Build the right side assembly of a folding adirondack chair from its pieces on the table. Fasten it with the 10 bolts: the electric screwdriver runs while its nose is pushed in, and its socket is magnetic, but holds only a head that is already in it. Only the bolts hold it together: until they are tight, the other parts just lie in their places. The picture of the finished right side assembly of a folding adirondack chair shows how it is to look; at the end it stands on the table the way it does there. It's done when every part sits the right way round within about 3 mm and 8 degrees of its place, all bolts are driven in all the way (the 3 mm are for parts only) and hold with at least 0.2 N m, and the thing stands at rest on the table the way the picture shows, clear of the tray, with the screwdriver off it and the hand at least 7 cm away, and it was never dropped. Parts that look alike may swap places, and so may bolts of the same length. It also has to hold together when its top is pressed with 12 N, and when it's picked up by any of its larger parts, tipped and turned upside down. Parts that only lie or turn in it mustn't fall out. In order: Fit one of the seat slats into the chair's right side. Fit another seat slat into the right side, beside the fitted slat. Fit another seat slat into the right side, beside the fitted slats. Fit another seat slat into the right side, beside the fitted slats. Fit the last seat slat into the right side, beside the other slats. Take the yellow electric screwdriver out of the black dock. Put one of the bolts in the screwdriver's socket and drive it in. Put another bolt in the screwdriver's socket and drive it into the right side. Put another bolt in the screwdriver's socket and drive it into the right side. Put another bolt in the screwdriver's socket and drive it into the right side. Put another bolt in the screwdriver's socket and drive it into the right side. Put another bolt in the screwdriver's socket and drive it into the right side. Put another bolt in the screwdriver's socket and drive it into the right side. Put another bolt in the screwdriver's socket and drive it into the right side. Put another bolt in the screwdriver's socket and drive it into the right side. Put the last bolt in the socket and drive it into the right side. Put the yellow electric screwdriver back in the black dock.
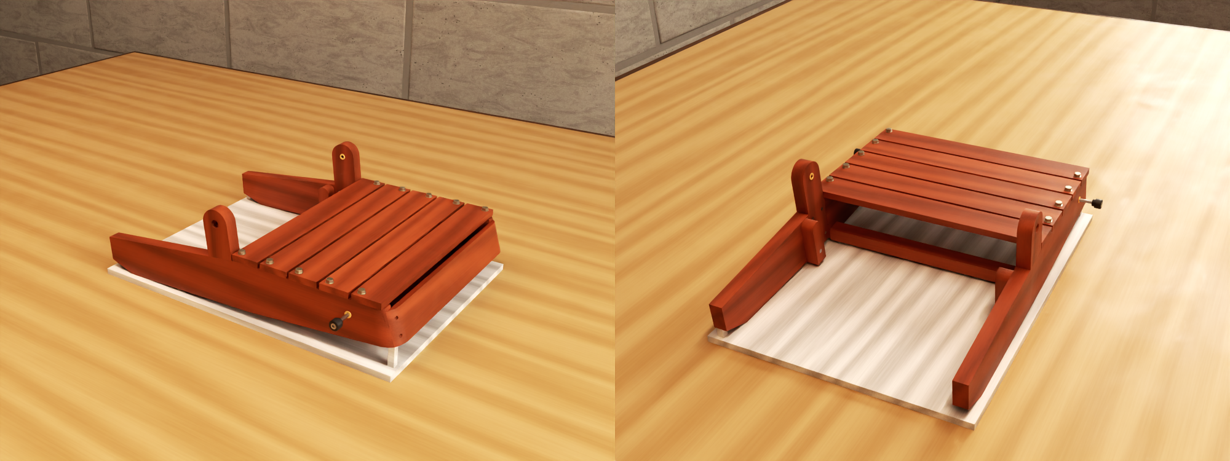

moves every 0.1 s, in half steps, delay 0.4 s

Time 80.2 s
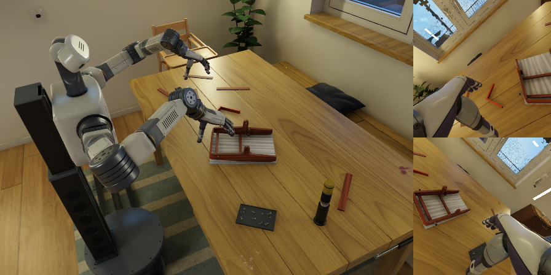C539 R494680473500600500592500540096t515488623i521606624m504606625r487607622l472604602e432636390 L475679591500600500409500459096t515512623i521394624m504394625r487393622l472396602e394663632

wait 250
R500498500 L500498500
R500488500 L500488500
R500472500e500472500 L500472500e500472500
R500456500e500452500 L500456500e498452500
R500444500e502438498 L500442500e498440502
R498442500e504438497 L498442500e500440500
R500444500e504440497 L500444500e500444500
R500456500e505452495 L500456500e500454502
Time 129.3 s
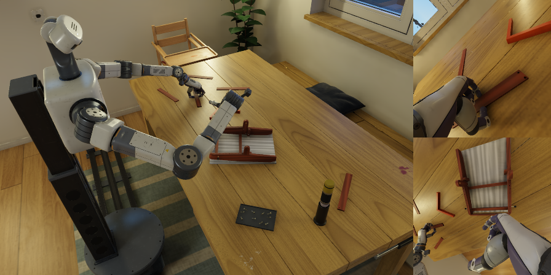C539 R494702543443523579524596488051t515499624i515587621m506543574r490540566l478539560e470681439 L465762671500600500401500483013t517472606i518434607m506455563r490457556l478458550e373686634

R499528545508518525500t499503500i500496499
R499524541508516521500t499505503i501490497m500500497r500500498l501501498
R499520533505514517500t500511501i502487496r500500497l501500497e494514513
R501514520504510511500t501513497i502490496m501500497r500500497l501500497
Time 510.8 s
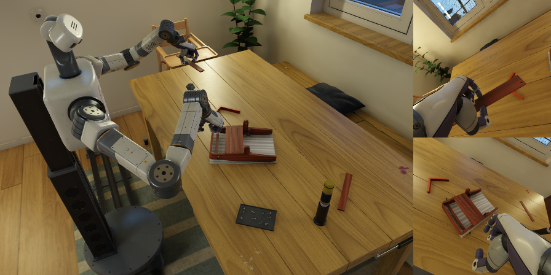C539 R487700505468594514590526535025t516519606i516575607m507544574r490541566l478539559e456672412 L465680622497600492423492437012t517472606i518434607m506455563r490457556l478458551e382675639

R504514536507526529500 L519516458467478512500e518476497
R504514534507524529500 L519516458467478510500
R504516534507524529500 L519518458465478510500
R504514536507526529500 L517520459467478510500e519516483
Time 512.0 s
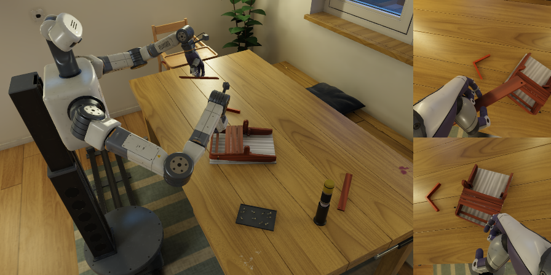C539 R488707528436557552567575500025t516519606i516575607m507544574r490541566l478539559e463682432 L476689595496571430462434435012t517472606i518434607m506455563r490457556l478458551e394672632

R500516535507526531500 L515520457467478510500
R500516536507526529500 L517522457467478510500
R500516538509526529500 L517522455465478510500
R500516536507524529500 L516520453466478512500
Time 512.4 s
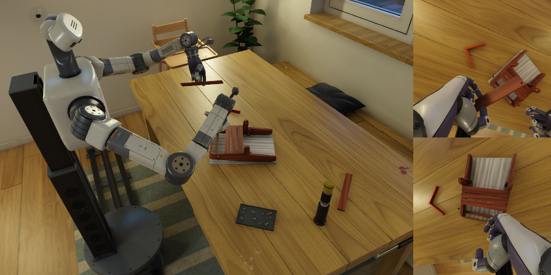C539 R489710536436541565549587494025t516519606i516575607m507544574r490541566l478539559e463686437 L480691586503553415477418448012t517472606i518434607m506455563r490457556l478458551e397678629

R500514535507524529500 L516520453467478512500e497536484
R500516535507526529500 L517518455467478512500
R498516537507526529500 L515520455467478510500
R498514535507524529500e490518514 L513518457469478509500
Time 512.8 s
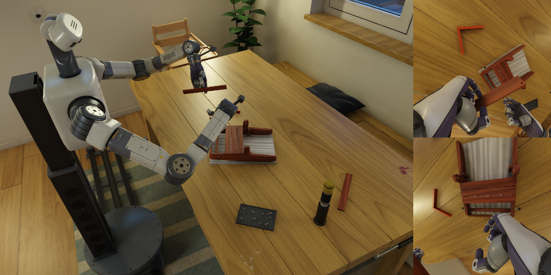C539 R489712543441526576531595491025t516519606i516575607m507544574r490541566l478539559e461691442 L483694578512535407488408463012t517472606i518434607m506455563r490457556l478458551e397685624

R497512533506522525500 L511520460471480509500
R500510526505518519500 L510516466477484508500
R499508518504512513500 L508512476483488505500
R500504512504508510500 L506506487490494504500
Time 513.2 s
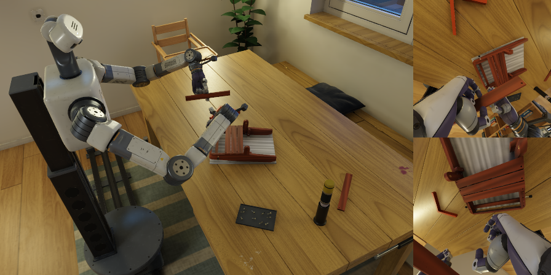C539 R490715552453510588507599493025t516519606i516575607m507544574r490541566l478539559e460697446 L487698567527513404501401487012t517472606i518434607m506455563r490457556l478458551e397692621

hold
R500500502 L500500498498498500500
hold
L500500500500500500500
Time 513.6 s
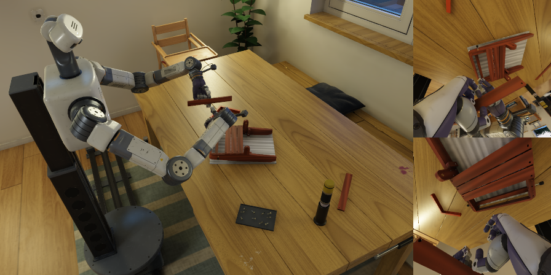C539 R490716557462501593494600496025t516519606i516575607m507544574r490541566l478539559e458700448 L490700561536500407506400502012t517472606i518434607m506455563r490457556l478458551e395699617

hold
hold
hold
hold
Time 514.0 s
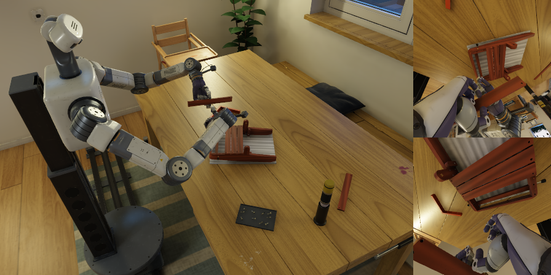C539 R490716557463500593492600497025t516519606i516575607m507544574r490541566l478539559e458700448 L490700561537499407507400503012t517472606i518434607m506455563r490457556l478458551e395700616

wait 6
Lt501494498
hold
hold
Lt500492497i501510496
hold
hold
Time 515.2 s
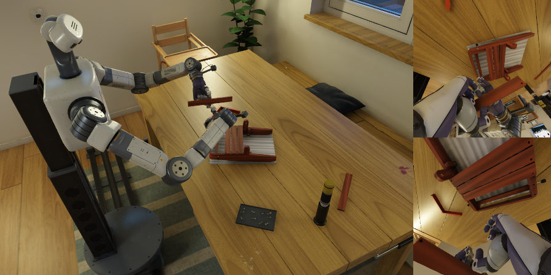C539 R490716557463500593492600497025t516519606i516575607m507544574r490541566l478539559e458700448 L490700561537500407507400503012t517472606i518434607m506455563r490457556l478458551e395700616

hold
hold
hold
hold
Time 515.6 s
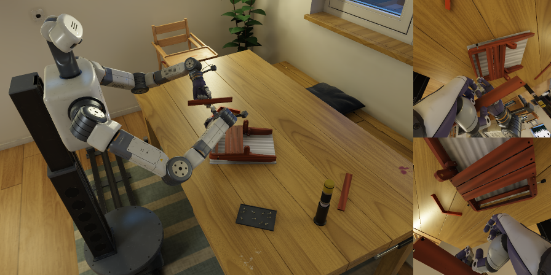C539 R490716557463500593492600497025t516519606i516575607m507544574r490541566l478539559e458700448 L490700561537500407507400503012t517472607i518435607m506455563r490457556l478458551e395700616

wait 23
L498502502502500500500
L495504507504502499500
L488510514510504500500
L482516523518506501500
L475522535526510500500
L471528543532512499500
L466532548536514500500
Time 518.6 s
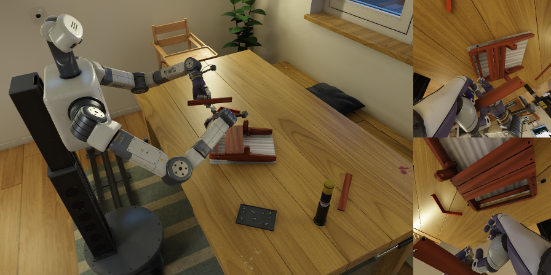C539 R490716557463500593492600497025t516519606i516575607m507544574r490541566l478539559e458700448 L489701562536501407507400501012t517472607i518435607m506455563r490457556l478458551e395700616

L462534551538514500500
L462534551538516500500
L462534549538516500500
L462536549538516500500
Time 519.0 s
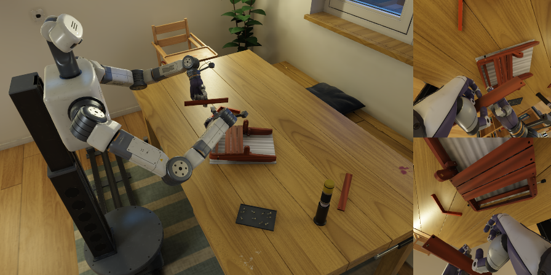C539 R490716557463500593492600497025t516519606i516575607m507544574r490541566l478539559e458700448 L484706569530519406506402482012t517472607i518435607m506455563r490457556l478458551e393697621

L464536549538514500500
L465536546538514500500
L464534549538514500500
L462534549538514500500t500491496
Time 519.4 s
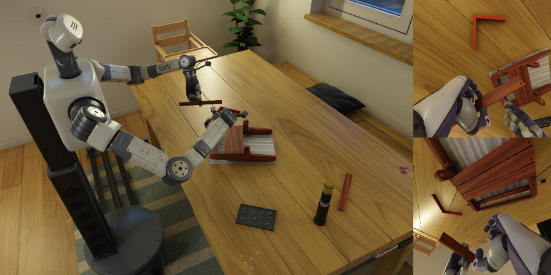C539 R490716557463500593492600497025t516519606i516575607m507544574r490541566l478539559e458700448 L476714579520543412502410457012t517472607i518435607m506455563r490457556l478458551e388693626

L460534549538514500500
L459534547539516502500
L461534545539516502500
L461534543538514500500
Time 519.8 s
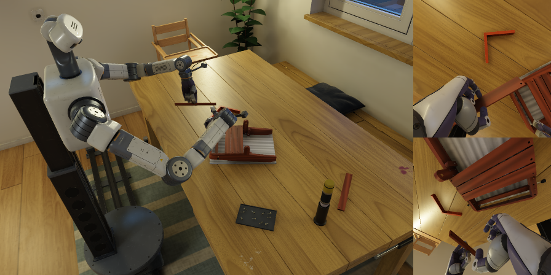C539 R490716557463500593492600497025t516519606i516575607m507544574r490541566l478539559e458700448 L468722589513565425496424435012t517472607i518435607m506455563r490457556l478458551e383690631

L461536545538514500500
L459536547538514500500e468488518
L459538547538514500500
L459540547538514500500i502509496
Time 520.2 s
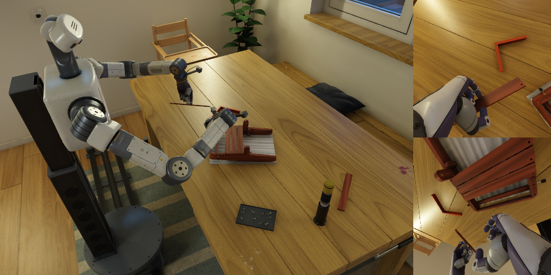C539 R490716557463500593492600497025t516519606i516575607m507544574r490541566l478539559e458700448 L460730599505582443489444418012t516472607i517435607m506455563r490457556l478458551e378688635

L461540545538516500500
L465538544538514500500
L466538540534512498500
L471542533528510499500
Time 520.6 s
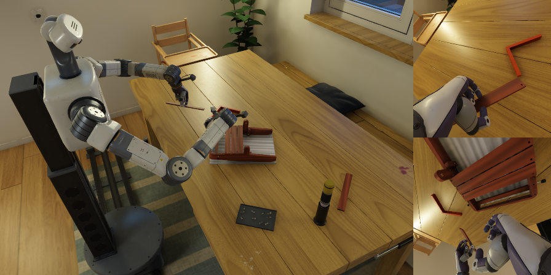C539 R490716557463500593492600497025t516519606i516575607m507544574r490541566l478539559e458700448 L452738610502594467480468408012t516472607i518435607m506455563r490457556l478458551e371686638

L478544524522508500500
L486544515514506500500
L493538507508504499500
L496530503
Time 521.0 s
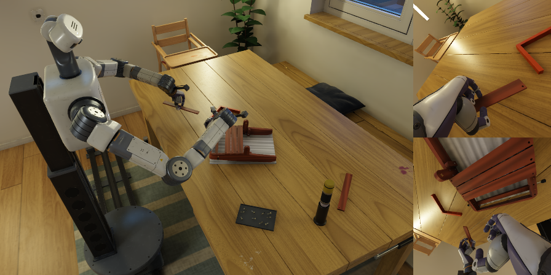C539 R490716557463500593492600497025t516519606i516575607m507544574r490541566l478539559e458700448 L445746619500600491471491405012t516472607i518435607m506455563r490457556l478458551e365686640

L500518500e504502497
L500510500
hold
hold
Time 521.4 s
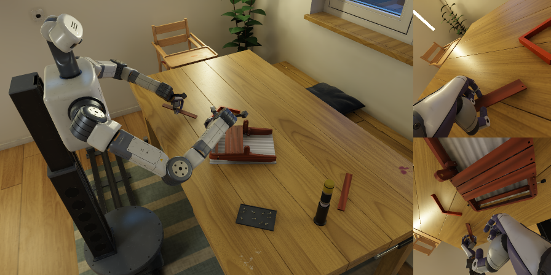C539 R490716557463500593492600497025t516519606i516575607m507544574r490541566l478539559e458700448 L442754622500600500467500406012t516472607i518435607m506455563r490457556l478458551e362689639

hold
hold
hold
hold
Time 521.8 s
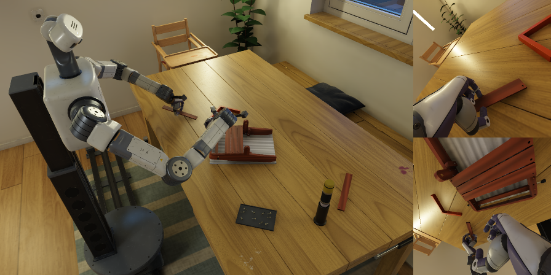C539 R490716557463500593492600497025t516519606i516575607m507544574r490541566l478539559e458700448 L442756622500600500467500405012t516472607i518435607m506455563r490457556l478458551e363689639

L500502500
L500504500
L500508500
L500512500t501491496
L500516500
L500516500
L500516500
L500514500
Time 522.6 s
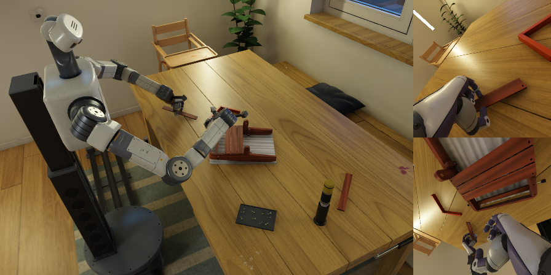C539 R490716557463500593492600497025t516519606i516575607m507544574r490541566l478539559e458700448 L442756622500600500467500405012t516472607i518435607m506455563r490457556l478458551e363689639

L500510500
L500506500
L500506500
hold
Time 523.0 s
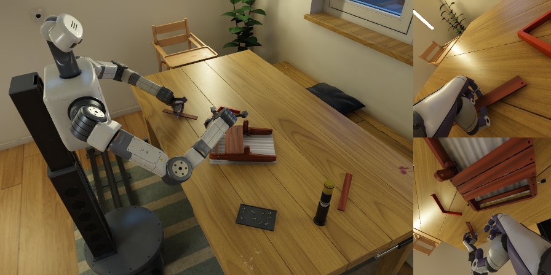C539 R490716557463500593492600497025t516519606i516575607m507544574r490541566l478539559e458700448 L442759623500600500467500405012t516472607i518435607m506455563r490457556l478458551e363691638

Lt501495498i500505498
Lt500499500i500501500
Lt500502500i500498500
Lt500505502i500496500
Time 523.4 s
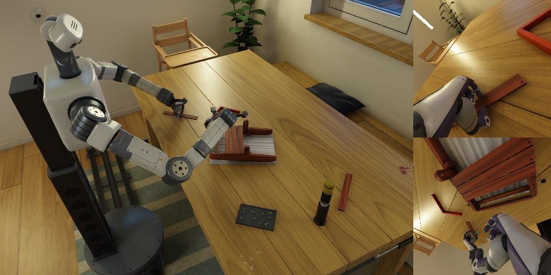C539 R490716557463500593492600497025t516519606i516575607m507544574r490541566l478539559e458700448 L442761623500600500467500405012t516472607i518435607m506455563r490457556l478458551e363691638

Lt499509501i499491500m500501502r500501502l500501501
Lt500508501m500501506r500501504l500502504
Lt500505499i499495500r500502507l500501503
Lt501501499m500500506l501501505
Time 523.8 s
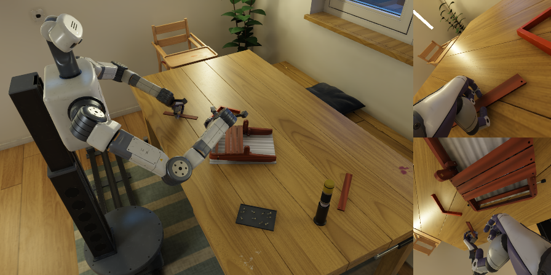C539 R490716557463500593492600497025t516519606i516575607m507544574r490541566l478539559e458700448 L442761623500600500467500405012t516472606i518434608m506455563r490457556l478458551e363691638

Lm500500506r500501503l500500503
Lr500500502l500500503
Lm500500503r500500502l500500502
hold
